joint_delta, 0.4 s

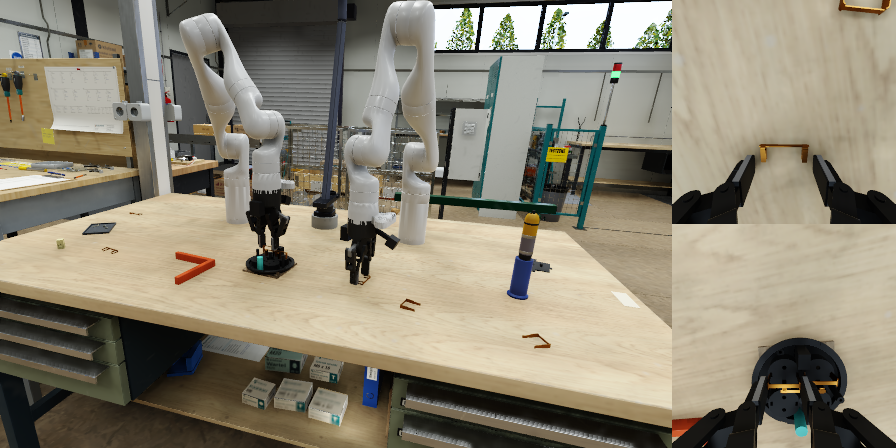R joints 17 42 -34 104 32 44 99, 403 -42 70, 0 1 -100, 22 98 0, 35. L joints 10 38 -8 119 13 24 74, 423 223 22, 0 0 -100, 97 -23 0, 61. Camera 1278 377 410, -93 -24 -29, -26 96 3

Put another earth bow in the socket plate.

R499501499499499500501515 L501500500500500500499460
